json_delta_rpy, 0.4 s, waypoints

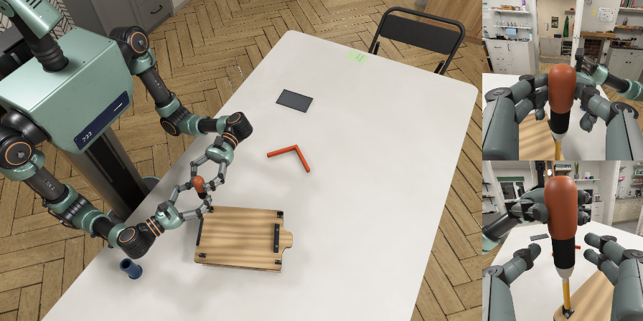R 490 -25 234, 32 95 2, 95 -32 -1, 55, tips 0 -37 145, 12 35 146, -12 35 146. L 493 -15 282, 1 -100 -4, -100 -1 1, 27, tips 0 21 145, 12 -23 146, -12 -23 146. Base. Camera 869 -334 1088, -32 46 -83, 86 51 -5

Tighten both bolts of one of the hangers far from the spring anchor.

{"right": {"position": {"x": 0.2, "y": 1.1, "z": -9.2}, "rotation": {"roll": -0.5, "pitch": -0.4, "yaw": 0.0}, "grip": 0.31, "thumb": {"thumb_x": 0.0, "thumb_y": 12.3, "thumb_z": -1.6}, "index": {"index_x": 0.0, "index_y": -9.9, "index_z": -1.0}, "middle": {"middle_x": 0.0, "middle_y": -9.9, "middle_z": -0.9}}, "left": {"position": {"x": -0.8, "y": 0.0, "z": -7.9}, "grip": 0.10, "thumb": {"thumb_x": 0.0, "thumb_y": -31.4, "thumb_z": -15.3}, "index": {"index_x": 0.0, "index_y": 28.6, "index_z": -12.7}, "middle": {"middle_x": 0.0, "middle_y": 27.7, "middle_z": -11.9}}, "base": {"forward": 0.1, "left": 0.1, "turn_left": 0.0}}
